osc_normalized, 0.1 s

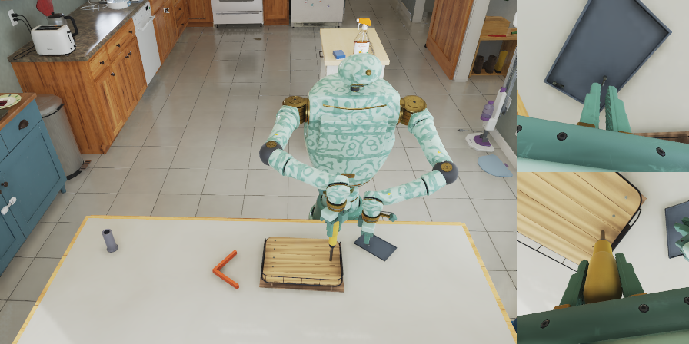R 541 -93 200, 0 1 -100, -71 70 0, 34. L 423 61 35, 0 0 -100, 96 -29 0, 9. Base. Camera 1642 -248 1305, -79 -8 -60, -7 100 -4

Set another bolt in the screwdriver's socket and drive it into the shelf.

[0.000, 0.000, 0.000, 0.000, 0.000, 0.000, 1.00, 0.000, -0.001, -0.022, 0.001, -0.002, -0.018, 0.83, 0.000, 0.000, 0.000]
